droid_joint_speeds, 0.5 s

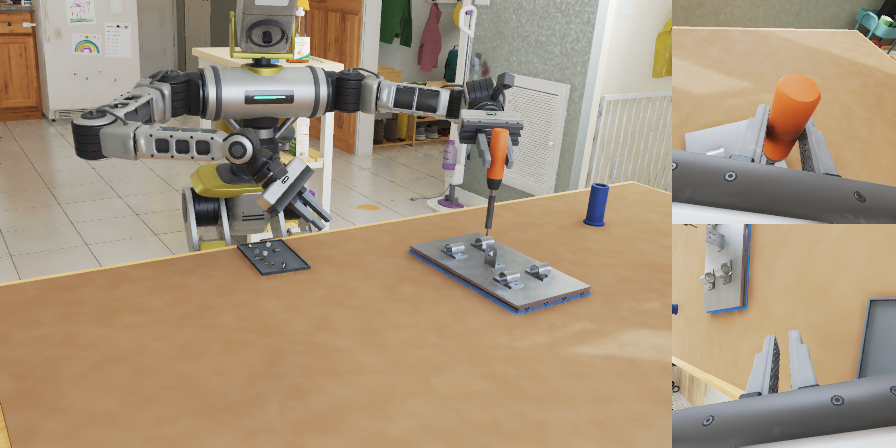R joints 81 39 -85 104 -98 42 49, 501 1 831, 33 68 -65, 39 -73 -57, 12. L joints 85 54 -71 85 70 -41 17, 670 267 982, 86 -30 -41, -33 -95 0, 30. Torso joints 248. Base. Camera 1709 -435 1285, -88 34 -34, 34 94 4

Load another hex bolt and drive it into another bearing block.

[0.23, -0.10, -0.05, -0.09, 0.18, 0.66, 0.94, 0.89, -0.17, -0.16, 0.16, -0.76, 0.71, 0.13, -1.09, 0.82, 0.000, 0.000, 0.000, 0.000]
